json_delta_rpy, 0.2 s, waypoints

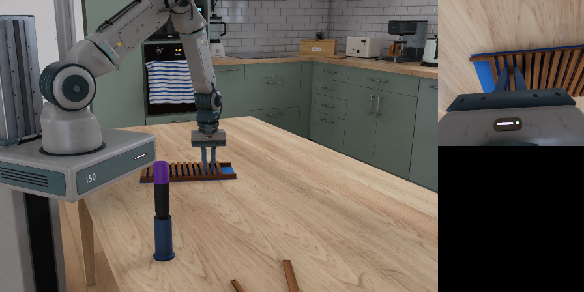R 224 435 37, 0 0 -100, -84 -55 0, 15. Base. Camera 910 -866 513, -43 86 -27, 90 45 0

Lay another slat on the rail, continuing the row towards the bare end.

{"arm": {"position": {"x": 0.0, "y": -0.2, "z": 3.1}}, "base": {"forward": -0.1, "left": 0.0, "turn_left": 0.0}}
